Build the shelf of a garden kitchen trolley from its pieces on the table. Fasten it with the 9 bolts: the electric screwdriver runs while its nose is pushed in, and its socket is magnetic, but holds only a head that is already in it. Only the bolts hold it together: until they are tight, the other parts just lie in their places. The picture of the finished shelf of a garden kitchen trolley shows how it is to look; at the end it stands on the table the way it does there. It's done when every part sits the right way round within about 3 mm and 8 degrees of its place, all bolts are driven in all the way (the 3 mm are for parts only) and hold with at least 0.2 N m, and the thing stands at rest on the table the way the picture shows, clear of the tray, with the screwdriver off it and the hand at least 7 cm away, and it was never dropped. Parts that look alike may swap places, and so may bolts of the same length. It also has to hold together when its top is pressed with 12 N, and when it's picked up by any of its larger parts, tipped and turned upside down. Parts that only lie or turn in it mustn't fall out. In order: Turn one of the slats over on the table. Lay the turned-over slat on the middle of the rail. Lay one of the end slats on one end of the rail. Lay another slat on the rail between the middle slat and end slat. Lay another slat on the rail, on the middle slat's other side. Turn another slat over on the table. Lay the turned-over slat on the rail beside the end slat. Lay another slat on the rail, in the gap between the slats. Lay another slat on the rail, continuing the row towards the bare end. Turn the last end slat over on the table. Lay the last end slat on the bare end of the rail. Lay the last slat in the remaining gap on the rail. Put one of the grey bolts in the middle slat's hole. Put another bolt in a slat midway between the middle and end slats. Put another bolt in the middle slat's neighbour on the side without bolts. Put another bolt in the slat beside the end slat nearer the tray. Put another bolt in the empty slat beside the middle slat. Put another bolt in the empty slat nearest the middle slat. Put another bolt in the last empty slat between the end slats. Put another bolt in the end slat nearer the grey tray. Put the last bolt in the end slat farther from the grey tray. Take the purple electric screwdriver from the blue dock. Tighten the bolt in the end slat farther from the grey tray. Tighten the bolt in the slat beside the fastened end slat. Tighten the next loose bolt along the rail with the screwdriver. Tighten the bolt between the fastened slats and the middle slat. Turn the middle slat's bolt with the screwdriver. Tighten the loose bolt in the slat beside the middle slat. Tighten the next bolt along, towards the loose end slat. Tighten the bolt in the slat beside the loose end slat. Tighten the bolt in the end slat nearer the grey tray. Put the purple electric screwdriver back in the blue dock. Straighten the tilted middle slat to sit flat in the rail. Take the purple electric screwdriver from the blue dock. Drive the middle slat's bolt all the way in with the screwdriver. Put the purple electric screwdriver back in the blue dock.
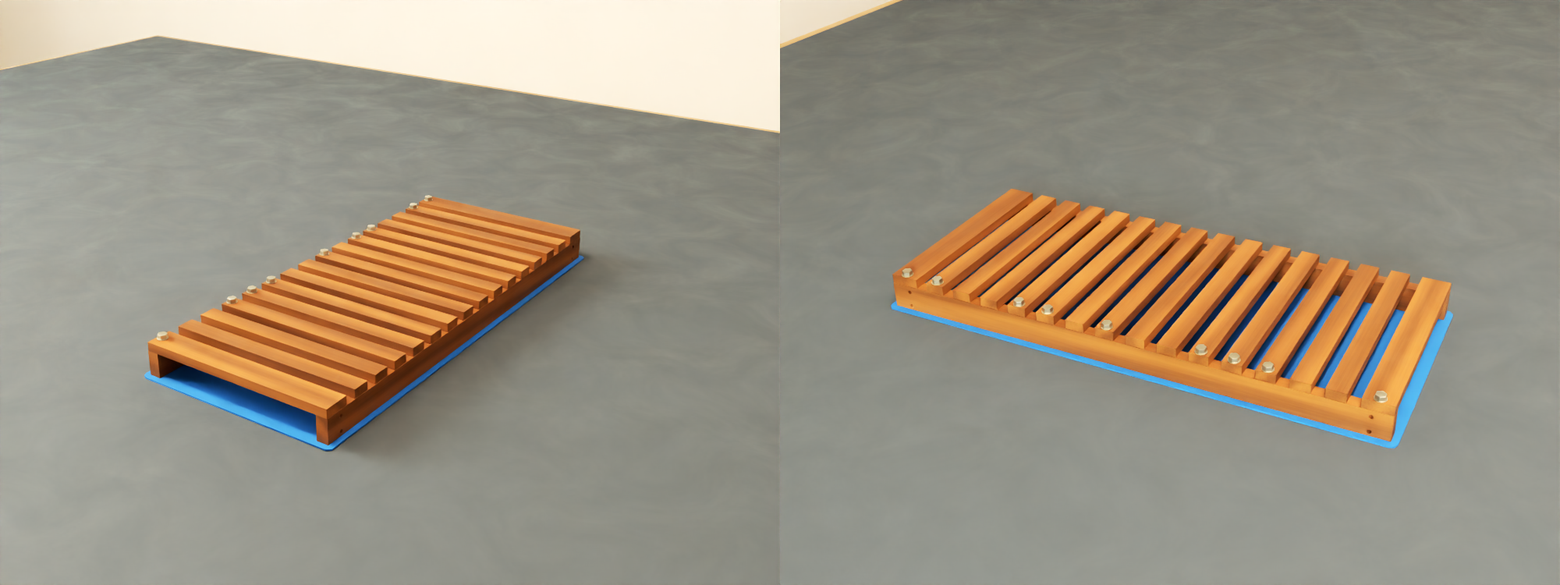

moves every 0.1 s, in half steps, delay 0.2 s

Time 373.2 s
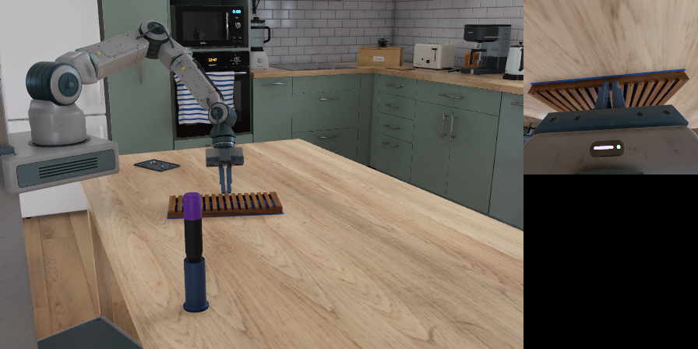C515 R475621642508590457599497512006e413514706

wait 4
R497504500
R501502501
hold
hold
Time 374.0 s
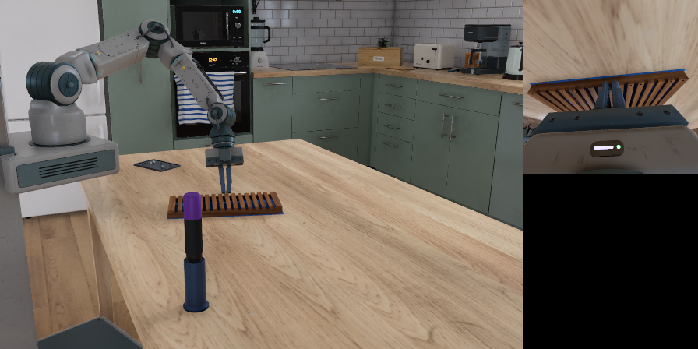C515 R475621642508590457599497512006e413514706

R501500501501500501515
R501500501501500501504
hold
R497500500
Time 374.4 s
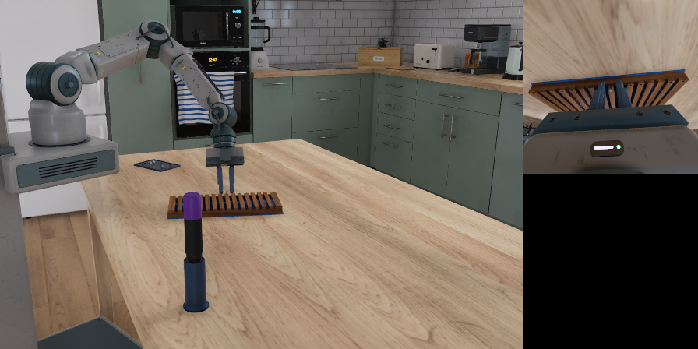C515 R475621642507590457599498512010e414514706

hold
hold
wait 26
R500494500
R500488500
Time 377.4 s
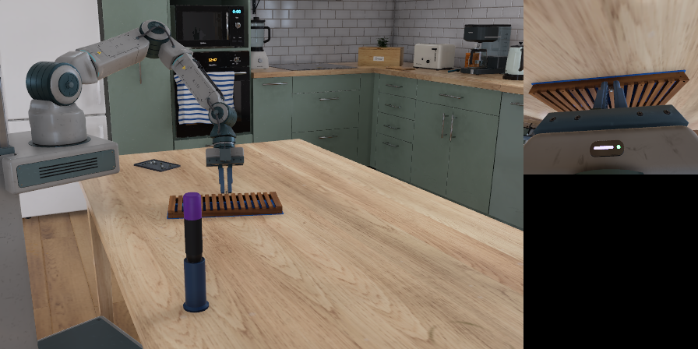C515 R475621642507590457599498512010e414514706

R497480503501500499500
R493472507503498500500
R485466519507494501500
R474462536514492502500e474440489
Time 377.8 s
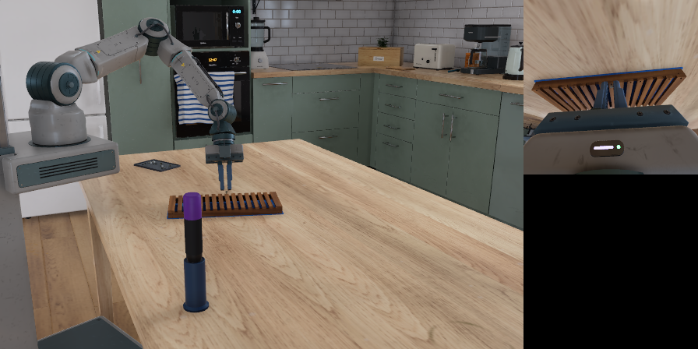C515 R474617643507591458599498513010e412510706

R463466556523488505500
R454470572530484506500
R448474581534482508500
R446474583534480510504
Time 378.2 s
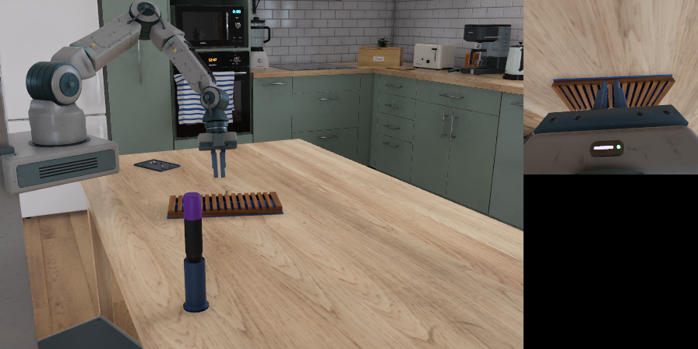C515 R467610654508596473598498521010e406494701

R447478585536480512500e486430451
R447482585537480513497
R447486585537478516500
R446490583537476519500
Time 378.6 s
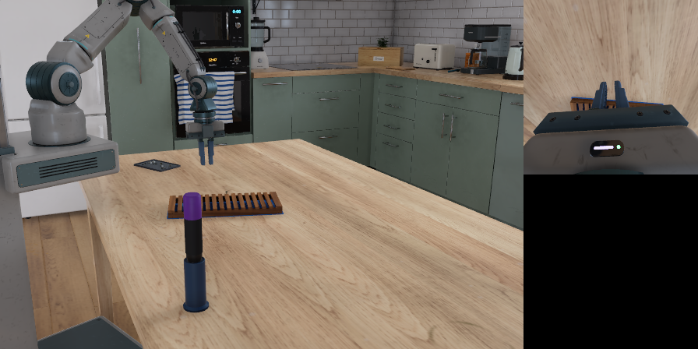C515 R456606672503600500594498535011e403478691

R446498586539478520500
R446504586537478522500e525502480
R447508585536478523500
R446514583535478525500
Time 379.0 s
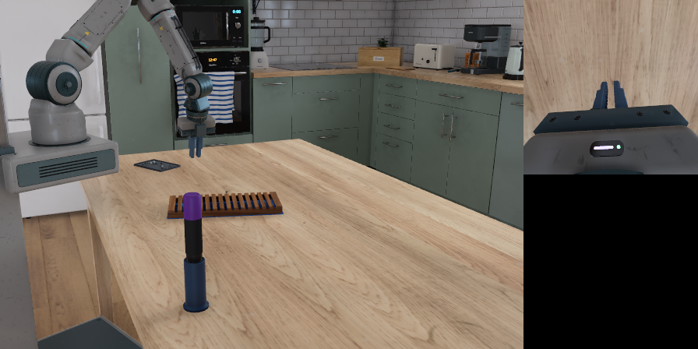C515 R444605690487596526587498550011e406474683

R446518583535478525500
R447522585532478525500
R448524586530478526500
R447526585528480526500e537564527
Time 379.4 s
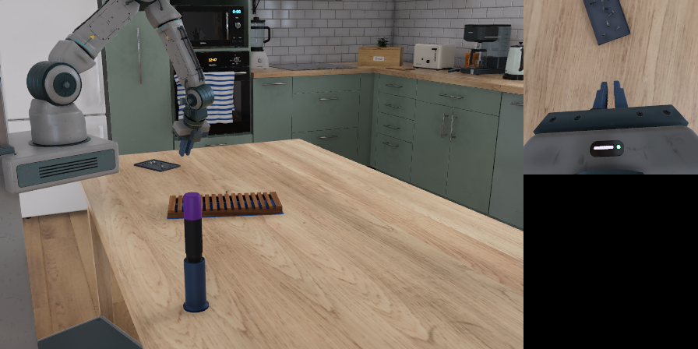C515 R433608708466583543578499563011e413481684

R448530581525482526500
R451534578523482525500
R459534563519486521500
R467530546513490515500
